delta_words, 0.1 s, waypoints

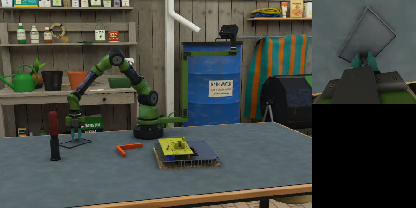R -426 492 1781, 0 100 0, -99 0 -17, 24. Camera 510, 0 17 99, 100 1 0

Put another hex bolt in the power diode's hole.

R right 1 down 3 near 1 close 1
